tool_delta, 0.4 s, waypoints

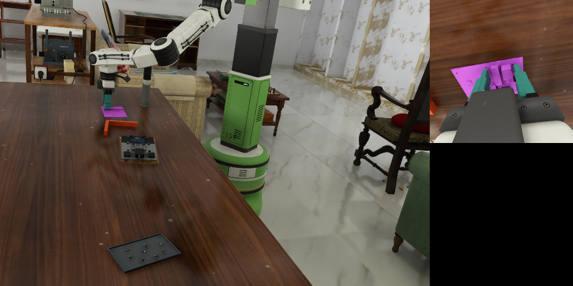R -426 604 1879, 0 100 0, -36 0 93, 50. Base. Camera 629, 5 36 93, 99 -13 0

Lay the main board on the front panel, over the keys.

R500500508500500500500 B500500500
